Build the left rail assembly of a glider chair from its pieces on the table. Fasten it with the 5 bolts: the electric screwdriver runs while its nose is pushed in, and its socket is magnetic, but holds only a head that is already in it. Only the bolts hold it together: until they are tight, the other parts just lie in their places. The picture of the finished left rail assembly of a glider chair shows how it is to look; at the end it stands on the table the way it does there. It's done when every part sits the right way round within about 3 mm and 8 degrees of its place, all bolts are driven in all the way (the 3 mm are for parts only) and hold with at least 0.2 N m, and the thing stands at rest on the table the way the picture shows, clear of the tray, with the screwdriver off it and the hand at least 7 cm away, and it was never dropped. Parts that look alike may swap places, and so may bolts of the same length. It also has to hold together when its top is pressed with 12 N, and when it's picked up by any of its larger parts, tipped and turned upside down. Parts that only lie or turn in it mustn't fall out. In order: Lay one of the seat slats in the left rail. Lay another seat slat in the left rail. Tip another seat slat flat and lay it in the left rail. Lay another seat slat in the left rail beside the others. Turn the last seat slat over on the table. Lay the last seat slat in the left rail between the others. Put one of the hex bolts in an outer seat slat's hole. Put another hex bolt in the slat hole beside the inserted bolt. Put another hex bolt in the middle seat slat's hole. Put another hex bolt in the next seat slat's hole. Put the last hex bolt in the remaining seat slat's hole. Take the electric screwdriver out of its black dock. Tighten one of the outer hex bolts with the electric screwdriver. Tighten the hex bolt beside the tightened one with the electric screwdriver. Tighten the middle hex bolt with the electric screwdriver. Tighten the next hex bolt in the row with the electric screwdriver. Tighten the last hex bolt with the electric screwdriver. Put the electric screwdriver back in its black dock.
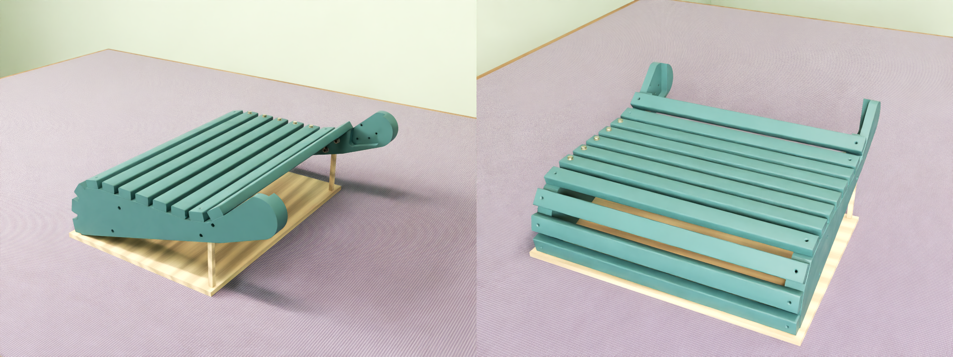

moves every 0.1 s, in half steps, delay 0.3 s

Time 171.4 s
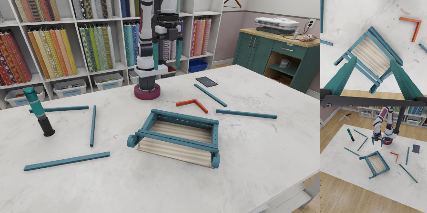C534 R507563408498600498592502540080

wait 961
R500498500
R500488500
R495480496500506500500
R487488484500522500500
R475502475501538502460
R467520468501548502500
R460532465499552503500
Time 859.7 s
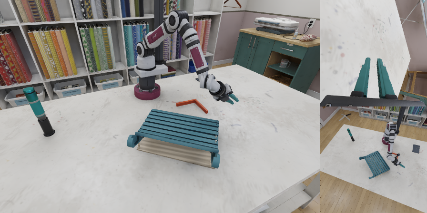C534 R596617434570562535570431484015

R516508584474450489500
R514504584473450487500
R509504584474450487500
R506506583476450486500
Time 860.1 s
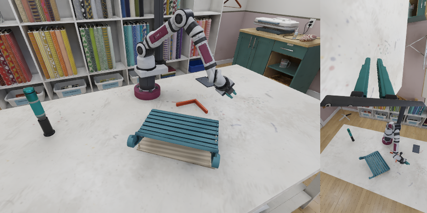C534 R601618453560567544564427524015

R503508580478450485500
R497508579478450485500
R494506576478450485500
R494506576480448484500
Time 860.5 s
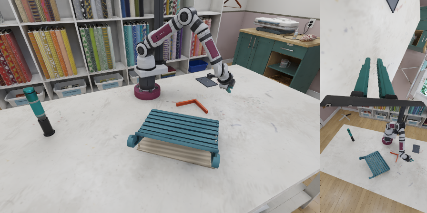C534 R603619471549571551541430558015

R491506575482448483500
R486506576482450483500
R484504575483450482500
R482506571485448481500
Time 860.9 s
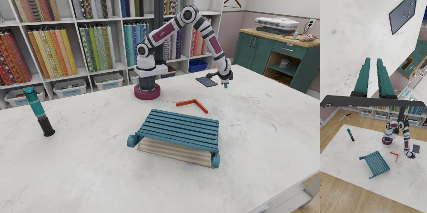C534 R602621488538575555507439579015

R480506568485448481500
R479504566485448481500
R477502567488448482500
R474504566488448482500
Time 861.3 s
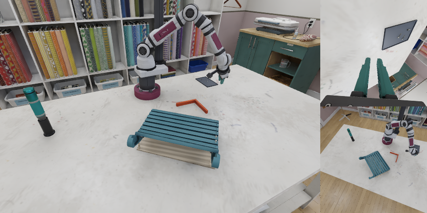C534 R598622505527578557468452581015

R472504565490448481500
R471504564491448480500
R472504561491448480500
R471504559491448480500
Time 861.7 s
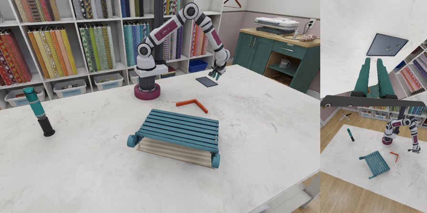C534 R593624519516581557432467566015

R470504557492448481500
R467506557492448481500
R468508554494448481500
R468512547498452483500
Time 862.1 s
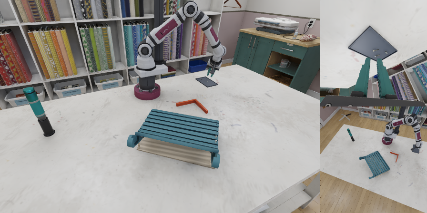C534 R586625533507583555408484536015

R475518534498464488500
R485526519499480494500
R495524507
hold
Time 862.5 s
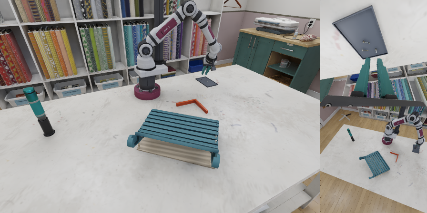C534 R579627544498586552400498499015

R500502500500500500500
hold
hold
hold
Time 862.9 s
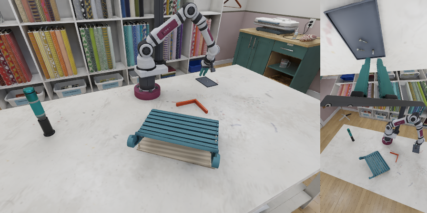C534 R577631546496586551400501490015

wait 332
R500504500
R503514501500496500500
R503524501500494500500
R502532504499494498500
R500534504499494498500
R500526504
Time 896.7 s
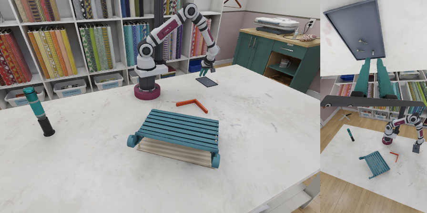C534 R577632546495586551401501489015

R499516503
hold
hold
hold
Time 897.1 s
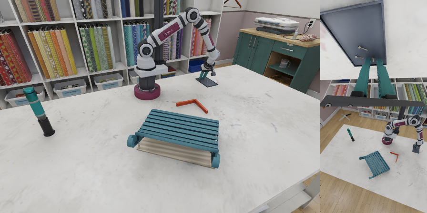C534 R578639547493586550401501485015

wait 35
R501502502500500500485
hold
hold
hold
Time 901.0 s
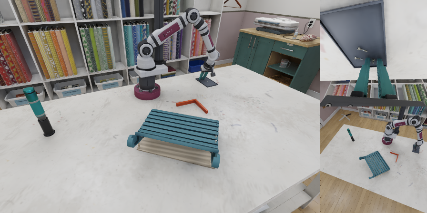C534 R578639547494586550401502485015

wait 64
R498494501
R498482501
R507472492502508504500
R518466474503524510500
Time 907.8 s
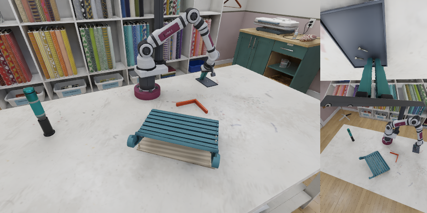C534 R578639547494586550401502485006

R526466461501540515500
R531474452502548517500
R533484443502552517500
R534490441503554519500
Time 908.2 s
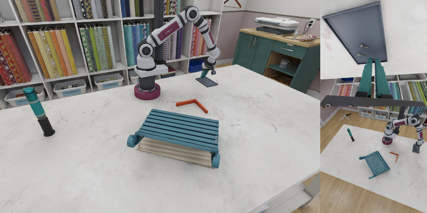C534 R579634545495586552400499493006

R533492439503554519500
R530492438505552518500
R527492437506552519500
R525492437508552519500
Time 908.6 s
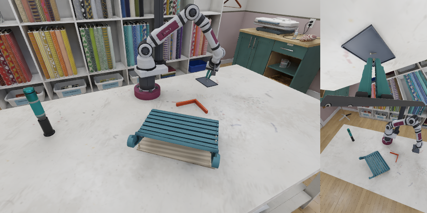C534 R586630534504584554406485531006

R522492436508552519500
R519492435508552519500
R517492431508552519500
R518492429510554518500
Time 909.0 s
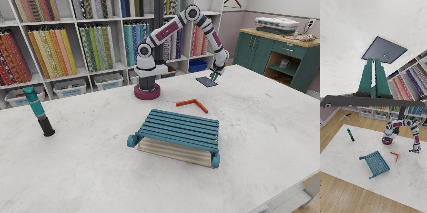C534 R593628520513583555428470563006

R516492430512554518500
R514492429512552518500
R511490428514552517500
R508488427513550516500
